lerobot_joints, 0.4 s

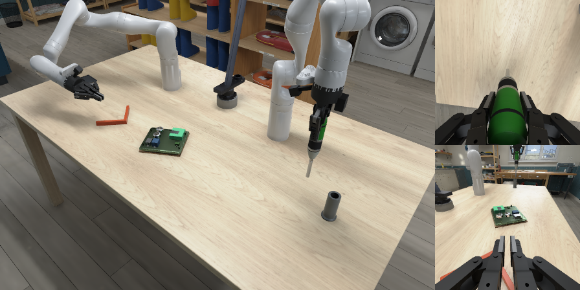R joints -52 79 -53 77 -10 83 121, 492 -302 139, -24 94 -24, 97 25 0, 8. L joints -42 13 4 92 -1 75 126, 348 607 305, 0 -1 -100, -99 -16 0, 39. Camera 1103 897 831, -60 -52 -61, -66 75 0
{"right_j1.pos": -52.3, "right_j2.pos": 78.7, "right_j3.pos": -53.5, "right_j4.pos": 76.8, "right_j5.pos": -10.1, "right_j6.pos": 82.9, "right_j7.pos": 120.8, "right_grip.pos": 9, "left_j1.pos": -41.6, "left_j2.pos": 13.3, "left_j3.pos": 3.7, "left_j4.pos": 91.9, "left_j5.pos": -1.4, "left_j6.pos": 75.0, "left_j7.pos": 126.3, "left_grip.pos": 46}

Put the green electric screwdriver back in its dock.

{"right_j1.pos": -52.3, "right_j2.pos": 78.7, "right_j3.pos": -53.5, "right_j4.pos": 76.8, "right_j5.pos": -10.1, "right_j6.pos": 82.9, "right_j7.pos": 120.8, "right_grip.pos": 11, "left_j1.pos": -49.3, "left_j2.pos": 20.3, "left_j3.pos": 6.4, "left_j4.pos": 85.1, "left_j5.pos": -2.9, "left_j6.pos": 74.4, "left_j7.pos": 136.1, "left_grip.pos": 35}
